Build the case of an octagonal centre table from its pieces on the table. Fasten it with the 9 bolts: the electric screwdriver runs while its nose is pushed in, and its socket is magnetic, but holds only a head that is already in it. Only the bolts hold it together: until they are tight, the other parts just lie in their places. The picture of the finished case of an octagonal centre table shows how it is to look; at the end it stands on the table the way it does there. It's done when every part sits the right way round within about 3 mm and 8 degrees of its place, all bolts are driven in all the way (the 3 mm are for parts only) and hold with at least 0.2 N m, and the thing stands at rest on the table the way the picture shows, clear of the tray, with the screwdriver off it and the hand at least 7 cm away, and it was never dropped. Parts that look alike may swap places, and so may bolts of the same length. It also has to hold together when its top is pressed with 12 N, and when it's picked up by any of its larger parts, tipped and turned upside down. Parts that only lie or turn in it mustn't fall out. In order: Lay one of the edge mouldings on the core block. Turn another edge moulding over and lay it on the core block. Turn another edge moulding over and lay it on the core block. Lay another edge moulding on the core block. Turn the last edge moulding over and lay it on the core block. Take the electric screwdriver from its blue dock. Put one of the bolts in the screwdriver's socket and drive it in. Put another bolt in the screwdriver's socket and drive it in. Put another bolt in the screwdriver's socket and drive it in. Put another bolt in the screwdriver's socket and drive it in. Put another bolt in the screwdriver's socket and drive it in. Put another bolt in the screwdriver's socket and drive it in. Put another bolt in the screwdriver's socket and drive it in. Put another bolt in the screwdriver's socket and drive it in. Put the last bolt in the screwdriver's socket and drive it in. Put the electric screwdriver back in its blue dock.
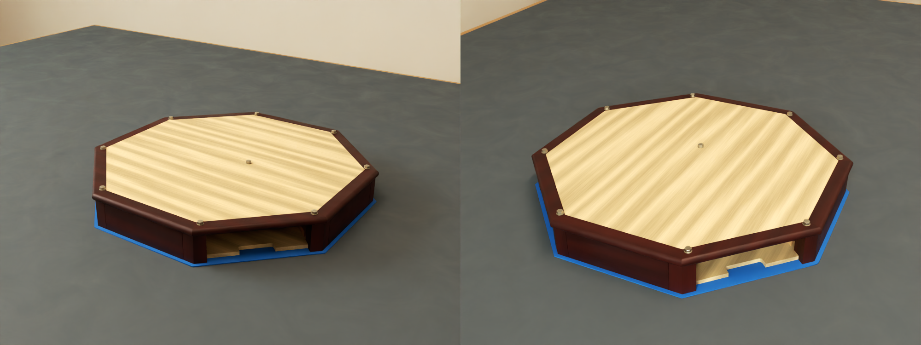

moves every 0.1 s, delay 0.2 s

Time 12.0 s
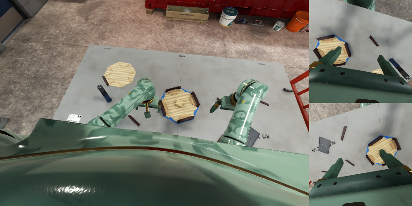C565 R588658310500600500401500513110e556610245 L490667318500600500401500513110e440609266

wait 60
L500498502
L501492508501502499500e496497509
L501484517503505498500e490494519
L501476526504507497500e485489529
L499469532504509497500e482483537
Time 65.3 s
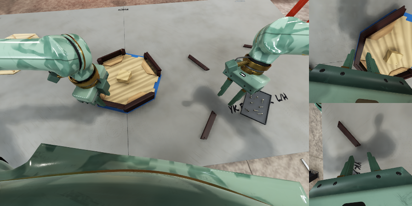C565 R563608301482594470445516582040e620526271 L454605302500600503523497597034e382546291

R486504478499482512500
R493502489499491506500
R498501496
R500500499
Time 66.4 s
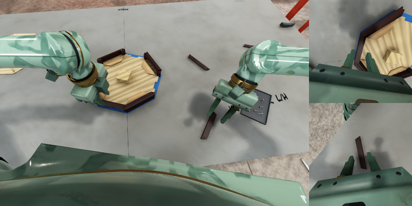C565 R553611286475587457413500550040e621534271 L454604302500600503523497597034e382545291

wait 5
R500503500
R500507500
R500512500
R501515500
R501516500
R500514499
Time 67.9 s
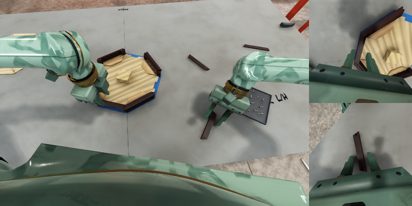C565 R554621286475587456413500550040e620540272 L454604302500600503523497597034e382545291

R500501499
hold
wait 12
R500500499500500500484
hold
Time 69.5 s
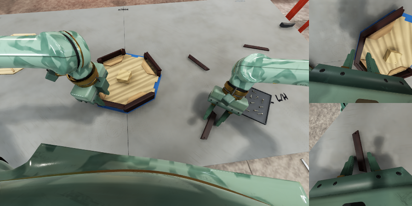C565 R554622287475587457413500550040e620540272 L454604302500600503523497597034e382545291

R500499499500500500497
hold
R500499500500500500496 L500499500500500500506
L501498501500496499500
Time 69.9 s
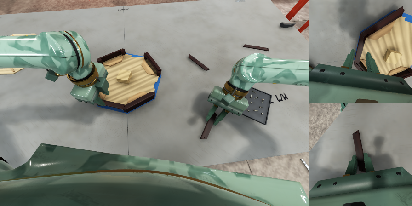C565 R554622286475587457413500550021e620540272 L454604302500600503523497597034e382545291

L504498503500490497500
L508496506498479494500
R500499499 L511493509496468490500
R500495500 L513491511495462489500
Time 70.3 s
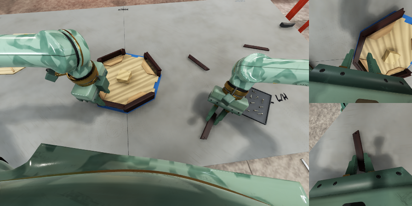C565 R554622286475587457413500550021e619540272 L455604303503600503513497599040e382545291

R499491500 L514491511493461489500
R496484502502497503500 L515491511491461488500
R492477505504494506500 L515491512489459488500
R484475512508489511500 L514491512488460489500
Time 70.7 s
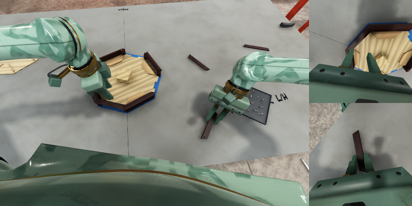C565 R553619287475587457413500550021e620538272 L461600308518598500459508591040e381544290

R476477518513482517500 L514491512487462489500
R468480523518477522500 L514490512484462489500
R463480526522474524500 L514490512482461490500
R462481527524473523500 L514490512481463490500
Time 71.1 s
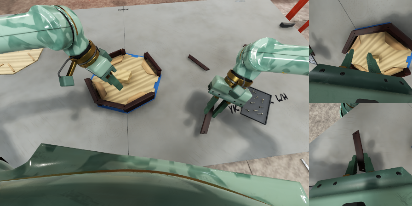C565 R545609293466587464407476529021e619538272 L467596313535594497419532549040e380543289

R463481527525474521500 L514490512480465490500
R463481528527475520500 L514490512478465491500
R462480528530475520500 L515489513476465491500
R463481527531476518500 L514489513475466491500
